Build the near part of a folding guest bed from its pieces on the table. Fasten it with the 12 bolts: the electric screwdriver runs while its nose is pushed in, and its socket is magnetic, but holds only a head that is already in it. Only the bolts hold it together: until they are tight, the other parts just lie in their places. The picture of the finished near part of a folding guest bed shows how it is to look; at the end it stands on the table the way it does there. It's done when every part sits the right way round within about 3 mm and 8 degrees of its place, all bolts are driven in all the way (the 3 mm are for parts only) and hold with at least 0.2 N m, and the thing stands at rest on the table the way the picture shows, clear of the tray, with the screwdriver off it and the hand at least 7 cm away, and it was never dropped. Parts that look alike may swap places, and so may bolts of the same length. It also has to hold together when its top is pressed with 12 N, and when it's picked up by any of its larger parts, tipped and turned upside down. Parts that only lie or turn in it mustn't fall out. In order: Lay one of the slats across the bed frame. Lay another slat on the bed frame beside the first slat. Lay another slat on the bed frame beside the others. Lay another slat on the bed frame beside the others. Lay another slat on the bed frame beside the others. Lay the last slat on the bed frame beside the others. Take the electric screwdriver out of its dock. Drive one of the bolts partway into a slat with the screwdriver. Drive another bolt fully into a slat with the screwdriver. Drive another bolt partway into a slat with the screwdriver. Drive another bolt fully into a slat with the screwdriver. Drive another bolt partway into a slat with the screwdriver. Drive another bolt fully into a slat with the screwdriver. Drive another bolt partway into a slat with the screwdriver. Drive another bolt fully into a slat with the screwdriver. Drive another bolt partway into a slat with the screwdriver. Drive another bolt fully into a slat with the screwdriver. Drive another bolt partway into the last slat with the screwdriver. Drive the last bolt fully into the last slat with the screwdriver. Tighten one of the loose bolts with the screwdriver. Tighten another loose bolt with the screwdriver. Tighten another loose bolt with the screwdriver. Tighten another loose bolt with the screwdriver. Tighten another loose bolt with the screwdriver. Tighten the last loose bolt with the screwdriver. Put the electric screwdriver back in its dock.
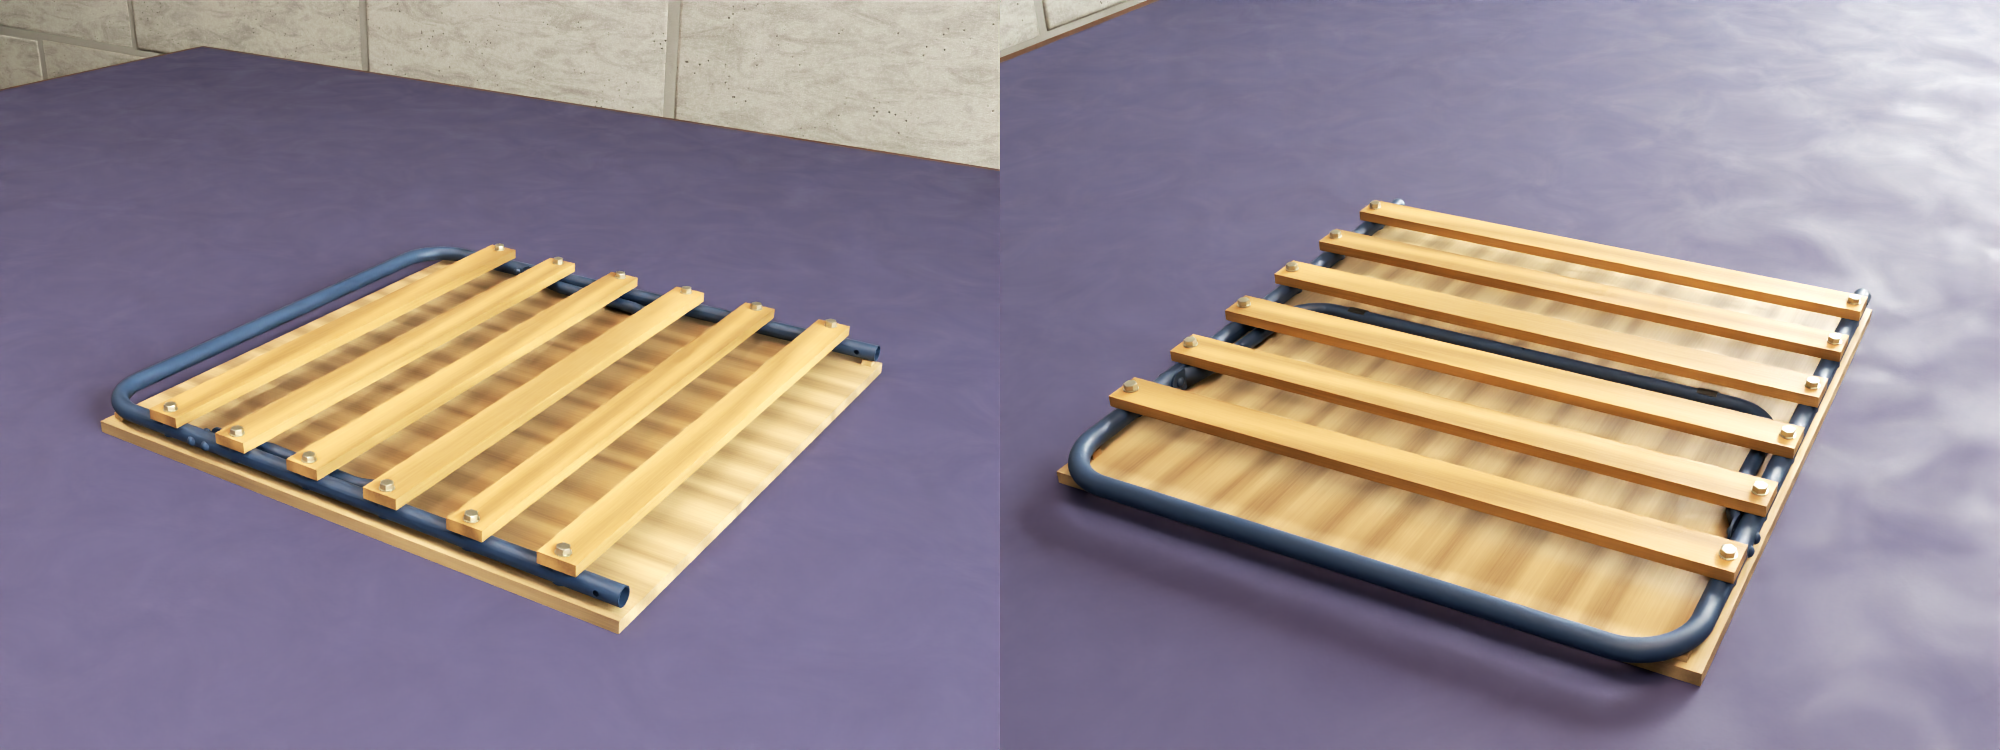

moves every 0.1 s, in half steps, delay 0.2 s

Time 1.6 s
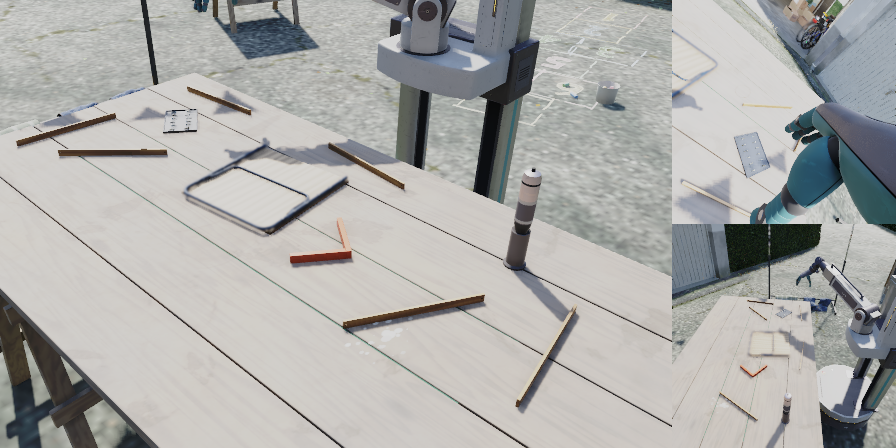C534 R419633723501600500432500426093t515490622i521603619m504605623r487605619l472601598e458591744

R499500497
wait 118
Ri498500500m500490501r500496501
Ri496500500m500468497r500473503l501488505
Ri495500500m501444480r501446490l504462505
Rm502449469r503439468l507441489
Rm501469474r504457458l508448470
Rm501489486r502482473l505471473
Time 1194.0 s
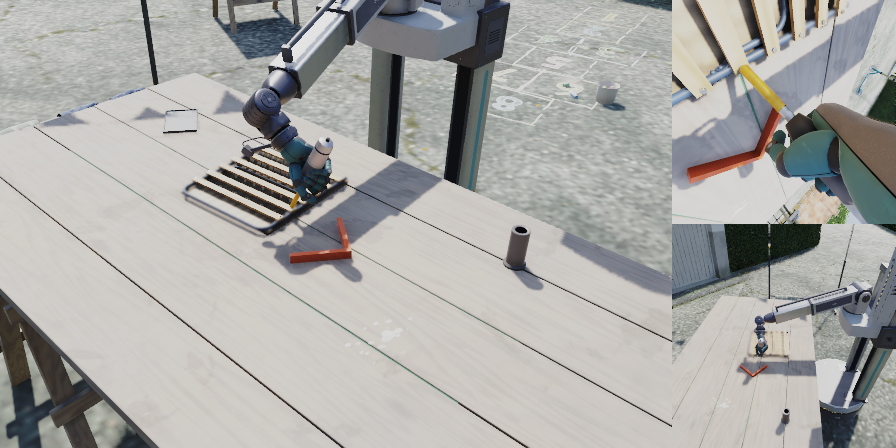C534 R492688554525546415570552549000t536565602i519532573m506529574r492526569l479527569e474642604

hold
Rt498504498
Rm499500496
Rl503500482
hold
hold
hold
Rl504500482
Rt498504497m500499496
hold
hold
Rm501500496
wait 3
R497496501
R492488497501500498500m500500496
R486478491499500496500
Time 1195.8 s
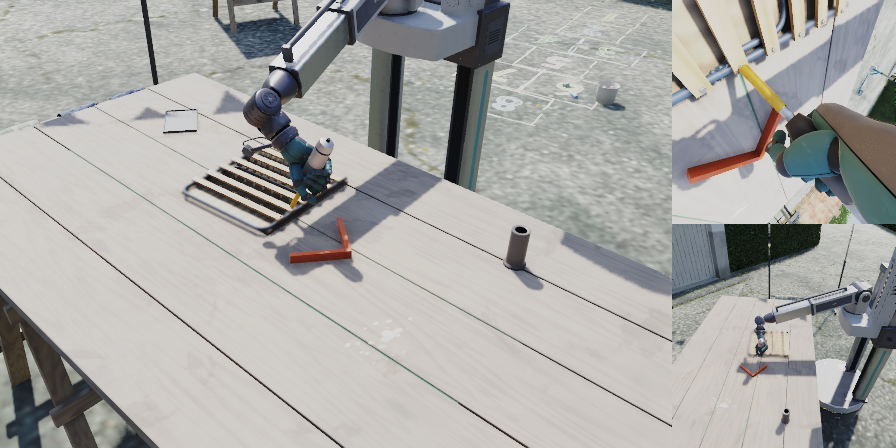C534 R492689553525547415570552549000t536565601i519531573m506529574r492526569l479527569e474642604

R474478478496500492500t498504499
R465486467494500487500i500499490
R465492467494502487500
R472494476495502490500
R483498488496500494500
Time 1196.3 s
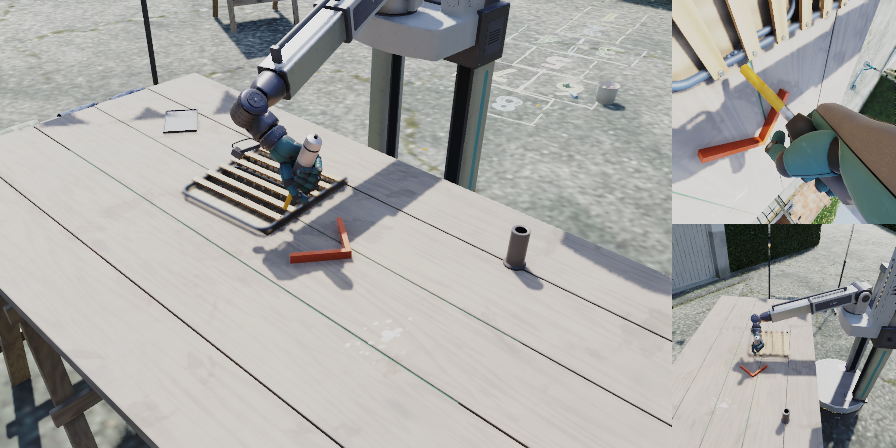C534 R487685548528542414574549547000t536565602i519531573m506529574r492526569l479527569e468641600

R491504495m499501496
Rt498505497
R499500502
hold
Ri501499491m500500496
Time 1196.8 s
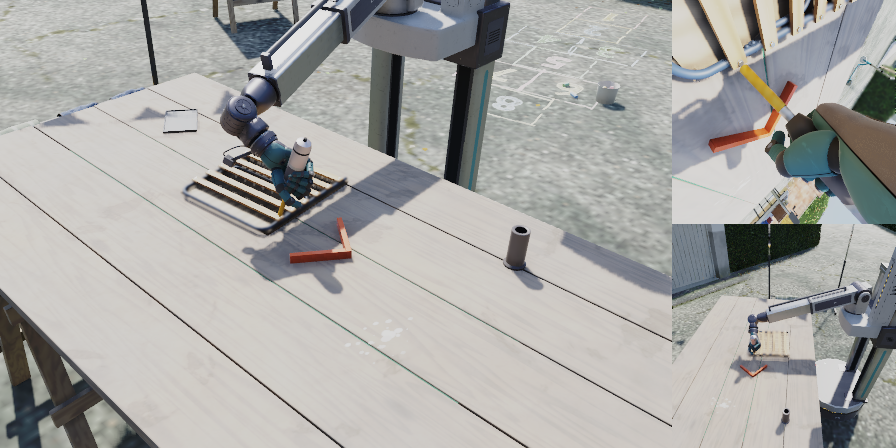C534 R484685545529538412575547546000t536565602i519531573m505529574r492526569l479527569e463644597

R497498501
hold
Rt498505497
R499500502
Rm501500496
R497502501
hold
R497502501
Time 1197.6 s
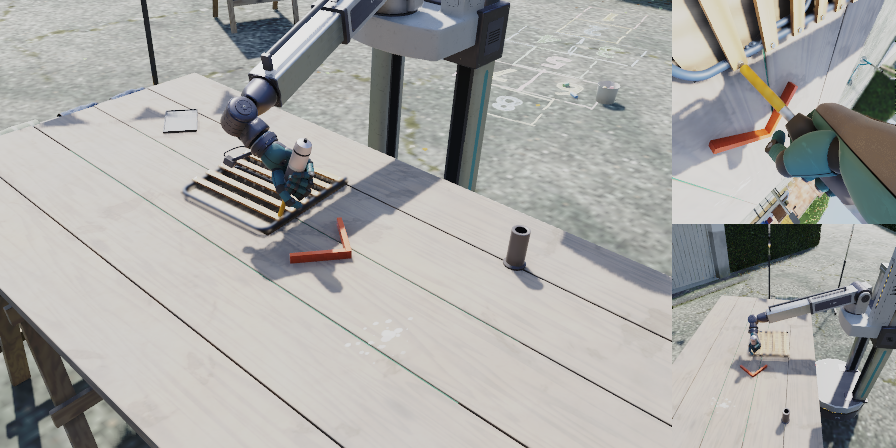C534 R484686545529538412576547545000t536565602i519531573m506529574r492526569l479527569e463645597

Rm500500496
R499500502t497505496
R499496502
hold
Rt498504498
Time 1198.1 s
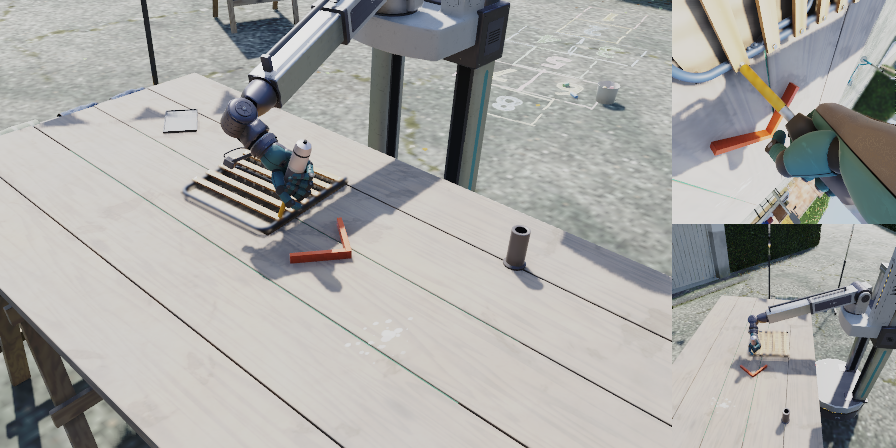C534 R484687545529538412576547545000t536566601i519531573m506529574r492526569l479527569e463645597

R497498501
Ri501499491
hold
Rm499500496
hold
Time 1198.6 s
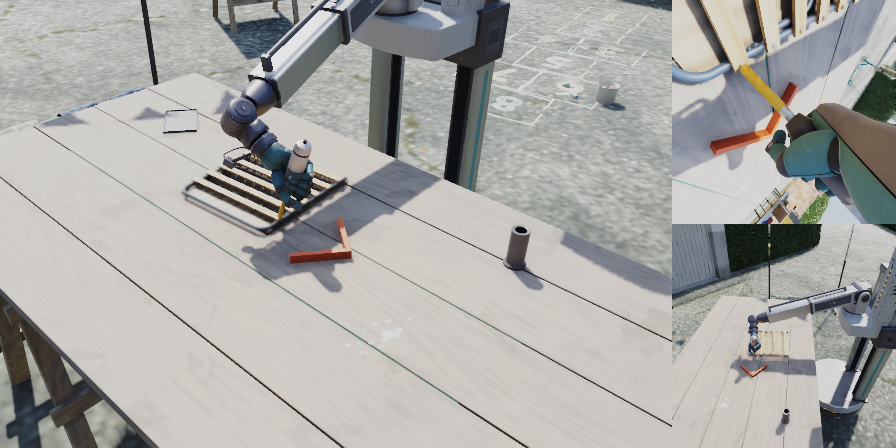C534 R484686545529538412576547545000t536566601i519531573m506529574r492526569l479527569e463645597

R497498503t498503498
hold
R497500503
R497500503t498503499m500499496
R495498502
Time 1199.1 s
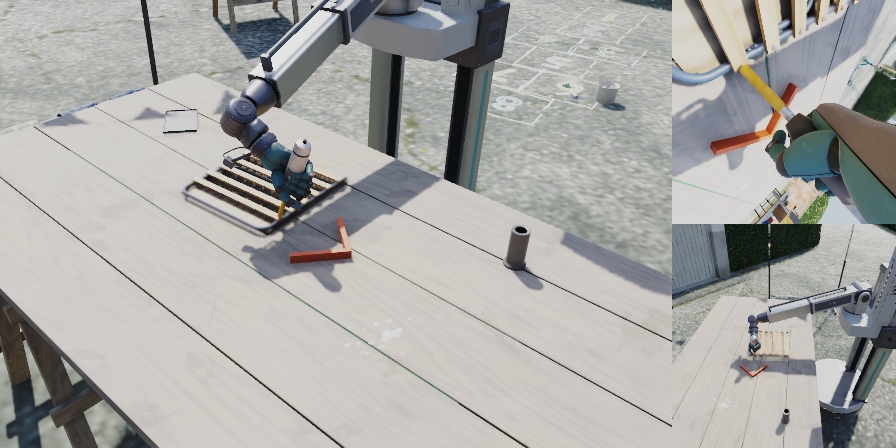C534 R484686545529538412576547545000t536566601i519531573m505529574r492526569l479527569e463645597

R495498502
R495500502
R494498504m501500496
R489496507498498495500
R484492509492498487500
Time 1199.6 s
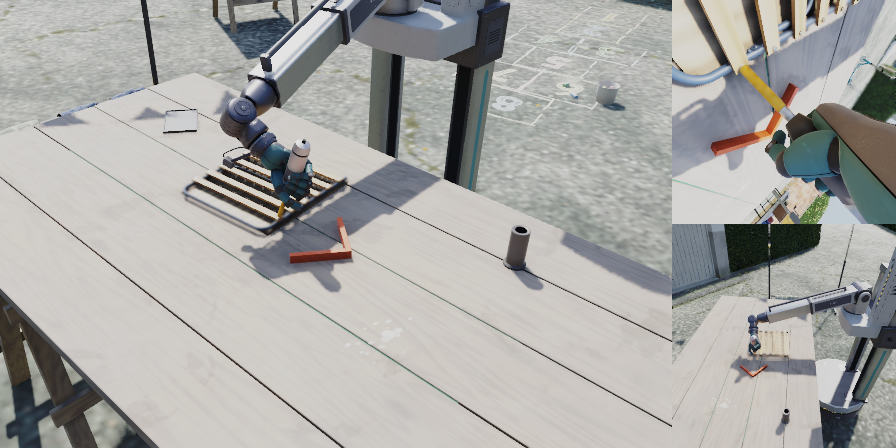C534 R484687545529538412576547545000t536565602i519531574m505528574r492526569l479527569e463645598

R479490512488500479500
R478492516486500474500
R475494517484498473500l504500483
R476496515485498476500
R481498512488498481500t498504498l502502481
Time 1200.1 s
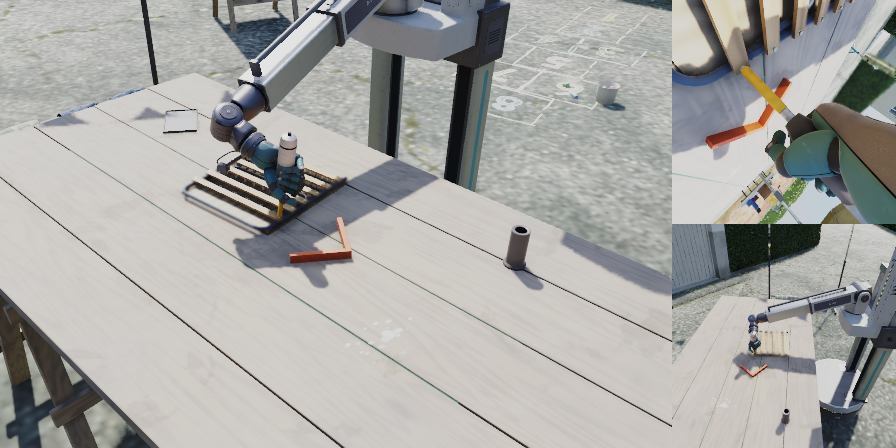C534 R480684548534525409583538541000t536565602i519531574m506528574r492526569l479527569e456650601

R486498510490500486500
R489500507494500492500m500501496
Rl503502481
hold
Rl504502481
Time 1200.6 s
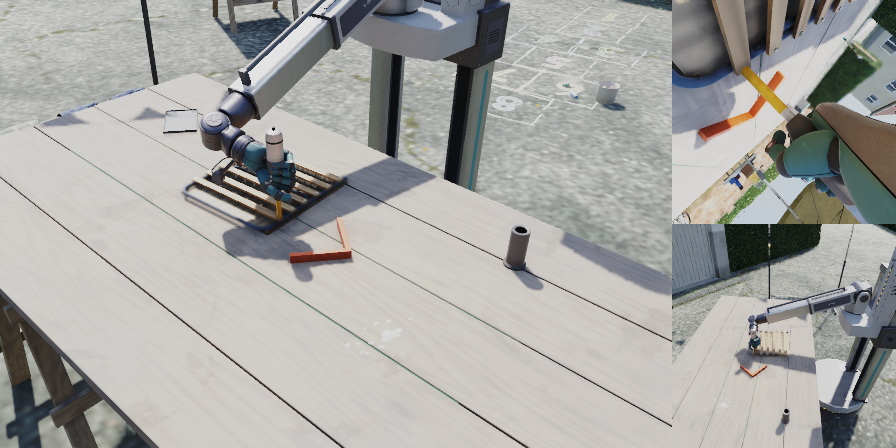C534 R477682550536513408587530538000t536565602i519531574m506529574r492526569l479527569e450656605

hold
Rl503501481
R497504501
Rm499500496
hold
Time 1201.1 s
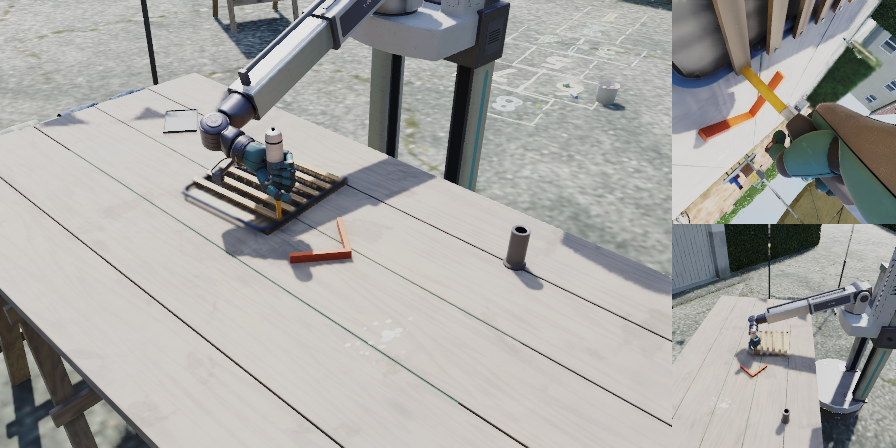C534 R477682550536512408587530538000t536565602i519531574m506529574r492526569l479527569e449657605

R499504502
Rm500500496
R497504501i501499490
R497504501l503502481
hold
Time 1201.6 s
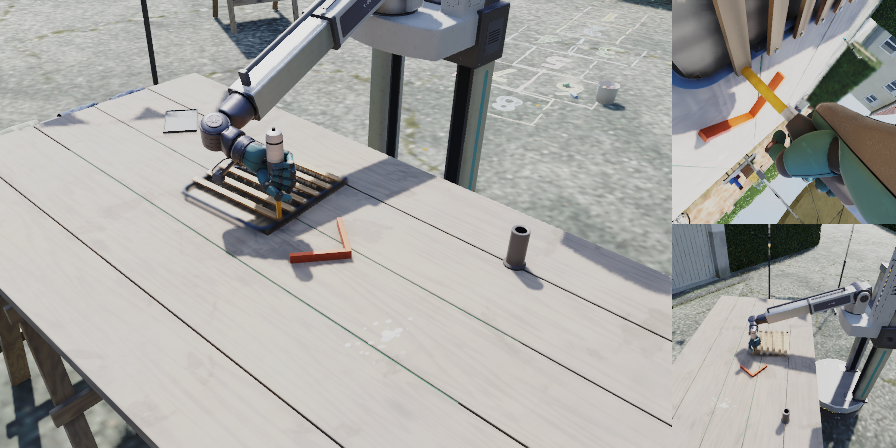C534 R477683549536513408587530539000t536565602i519531574m505529574r492526569l479527569e450657605

R498506499m501500496
hold
hold
hold
hold
hold
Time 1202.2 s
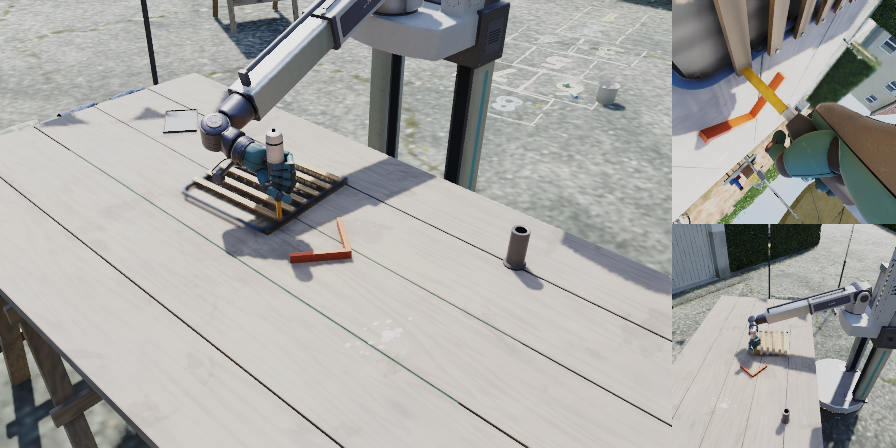C534 R477683549536513408587530539000t536565602i519531574m506529574r492526569l479527569e450657604

hold
R497506501
hold
Rl503501480
hold
Rm500500496
Rl504501481
hold
hold
R497506501l503501480
hold
hold
Rt498505498
hold
hold
Rm500499496
hold
Rt498505497
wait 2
R497504501m500500496
R497500503
R499500502501500504500
R507506498506500513500
R515508493512498521500t498505496
R518508489516498527500
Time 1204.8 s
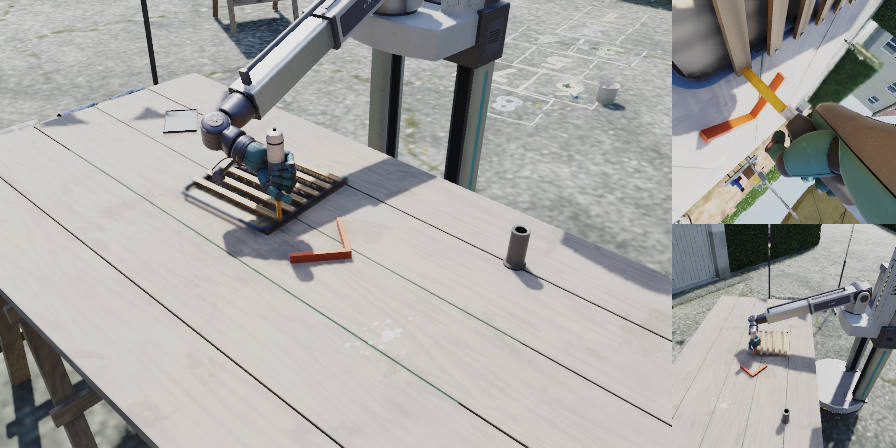C534 R477683549536515408586532539000t536565602i519531574m505528574r492526569l479527569e450656604

R521508488517500529500
R520508490517500529500l504502480
R518508489517500529500t498504498m500501496
R518506489519500530500l504501480
R515504493517500525500
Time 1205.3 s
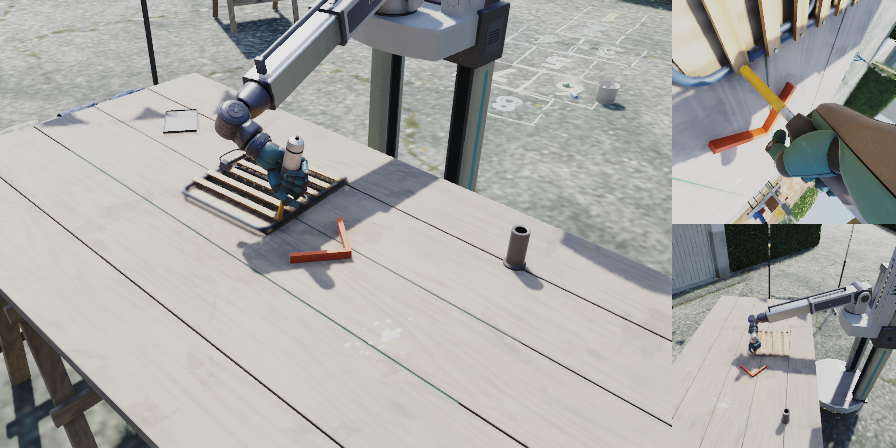C534 R483686546531535412577545545000t536566601i519531574m505529574r492526569l479527569e459648599

R508502496510500514500
R503498499504500506500t498503498
hold
Rl503501480
Rm500500496
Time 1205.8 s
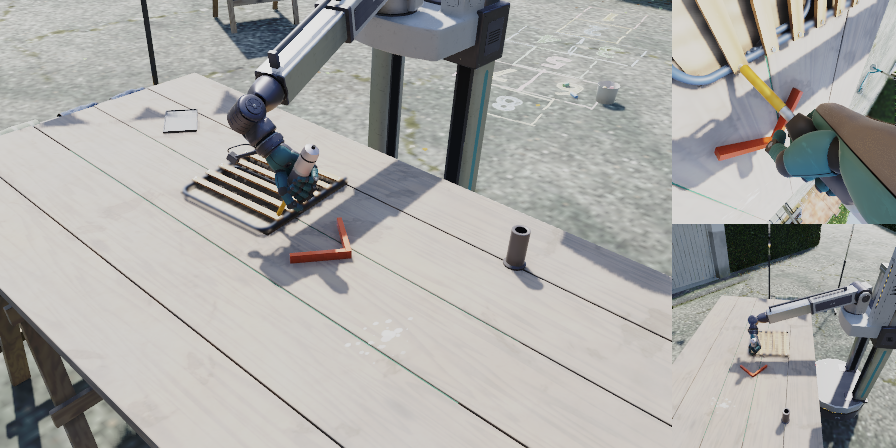C534 R485688545525547415570552549000t536566601i519531573m505529574r492526569l479527569e467642595

Rt498503499
hold
hold
Rl504501480
Rl503501480
hold
hold
hold
Rl504501480
Rl503501480
hold
Rl504501480
Rl503501480
Rt497504498
Rl504501480
Rl503501480
hold
Rl504501480
Rm501500496l503501480
Rt498504498
Rl504501480
Rl503501480
Rr500503485
hold
Rm500499496
hold
Rm499500496
Rl504501480
hold
hold
Rl503501480
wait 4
Rm501500496
hold
hold
hold
R499494502
R499482502
R506466502501500498500
R535458502498500495500
R568460500495500490500m500501496
R589462499492500487500
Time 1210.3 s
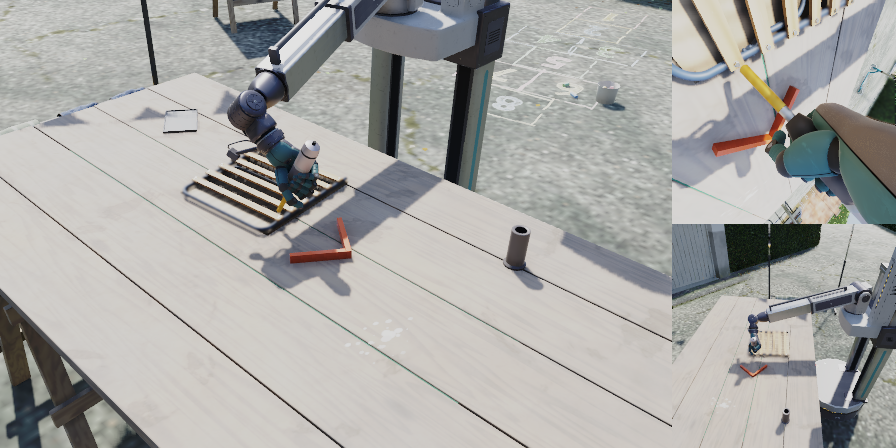C534 R486685545525547415570551549000t536565602i519531573m506529574r492526569l479527569e468639595

R596466499491500484500
R599468502491500484500t499505497
R601468503491500484500m499500496
R601466503491500482500
R601466501491500482500
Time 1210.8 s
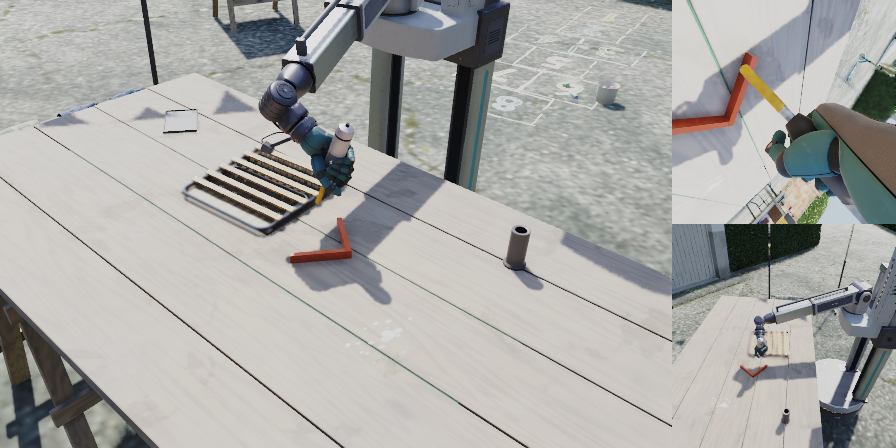C534 R508676544529537412576547545000t536565602i519531573m506529574r492526569l479527569e484636598

R599468502489500483500
R599470502489500483500t498504498
R599472502491500484500
R599474502491500484500m500500496
R585478504492498487500
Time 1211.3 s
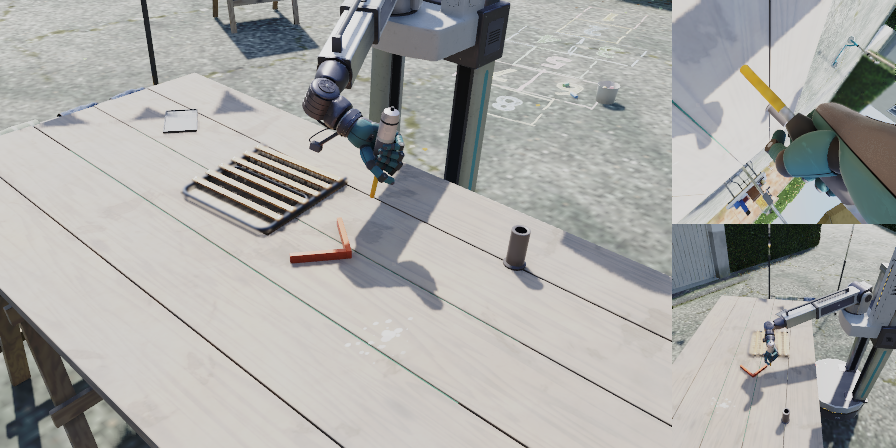C534 R535667544533524409583539540000t537566601i519531573m505529574r492526569l479527569e504636602

R568480505494498487500m501500496
R548484502495500490500
R534488501l503501480
R518492502499500497500
R512494502499498497500t497504498i500499491
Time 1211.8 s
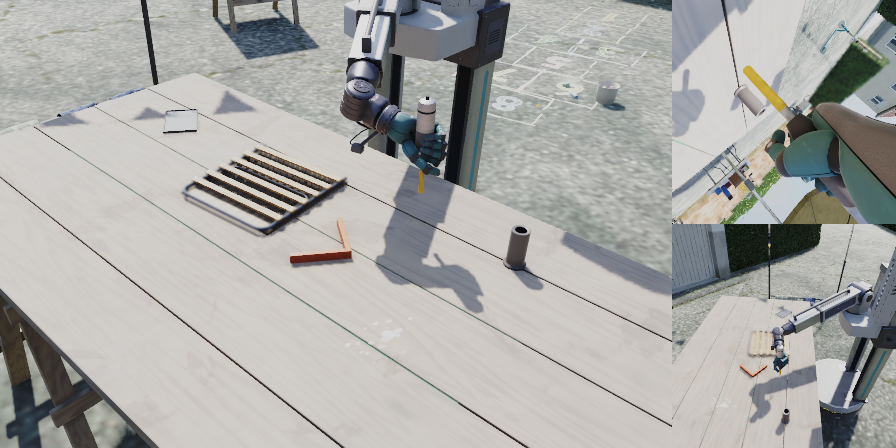C534 R556662544535514407587532538000t537565602i519531573m505529574r492526569l479527569e520637604

hold
hold
hold
hold
Rr499503485
hold
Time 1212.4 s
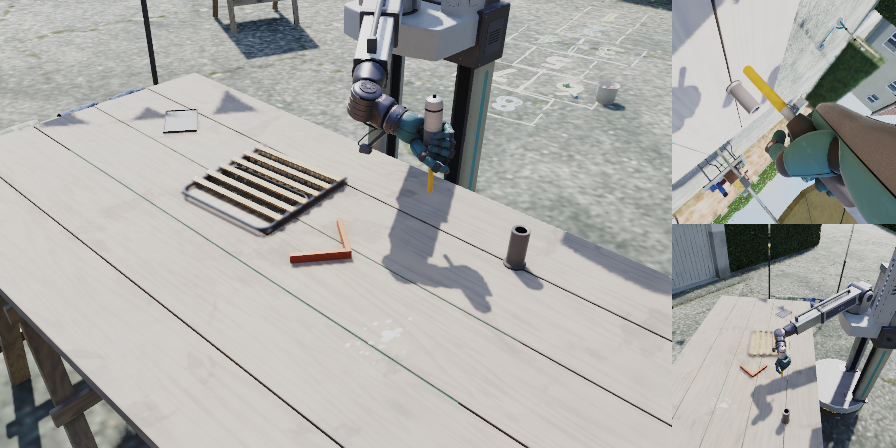C534 R559661544536512407587531538000t537565602i519532573m506529574r492526569l479527569e522637605

B499505500
B498515500
B496524500
R503500497 B496525500
Rm500499496 B497517500
hold
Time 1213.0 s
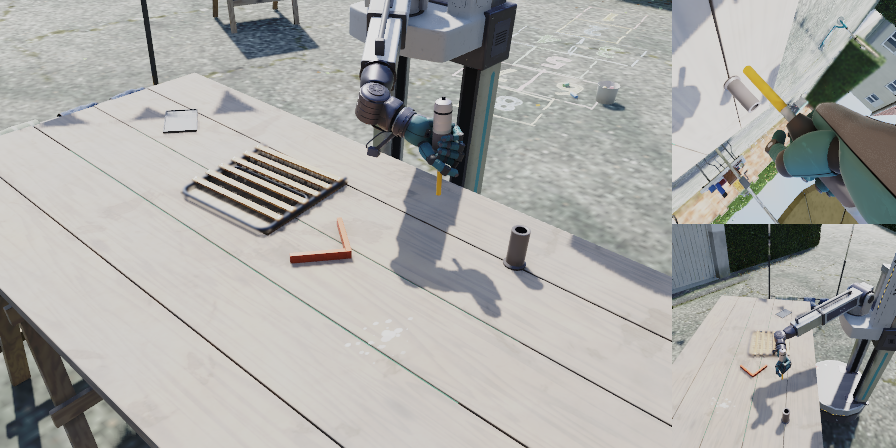C534 R565661540536512407587531538000t537565602i519532573m506529574r491526569l479527569e527637601

hold
Ri501498492
Rr500503485
hold
hold
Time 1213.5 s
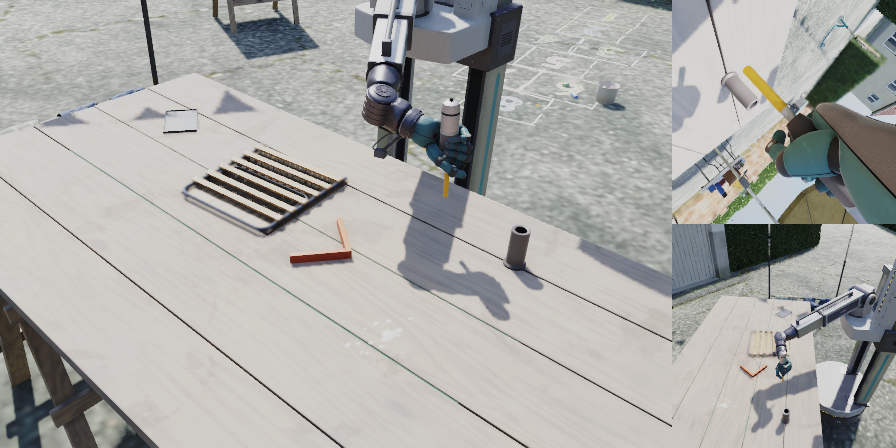C534 R567660539536512407587531538000t537565602i519531573m505528574r491526569l479527569e530637599

Rl504501481
Rm501500496l503501481
Rl504501481
Ri501499492l503501480
Rl504501481
Rl503501481
R504498499
R516498495502498501500m500500496
R538498488502494501500
R561496483502492501500
